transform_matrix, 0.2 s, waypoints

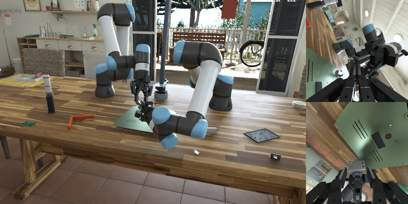R 457 -3 915, 49 11 -86, -71 62 -33, 49. L 480 14 894, -70 -66 26, -7 43 90, 1. Camera 1522 347 1338, -90 -24 -37, -26 96 1
right matrix: -0.499 -0.712 0.495 0.457 -0.774 0.623 0.115 -0.003 -0.390 -0.326 -0.861 0.915; gripper: 0.049
left matrix: 0.706 -0.069 -0.705 0.480 -0.615 0.434 -0.658 0.014 0.351 0.898 0.264 0.894; gripper: 0.001

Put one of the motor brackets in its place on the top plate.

right matrix: -0.498 -0.711 0.496 0.450 -0.776 0.621 0.111 -0.005 -0.387 -0.329 -0.861 0.928
left matrix: 0.707 -0.069 -0.704 0.480 -0.614 0.434 -0.659 0.014 0.351 0.898 0.264 0.894; gripper: 0.000
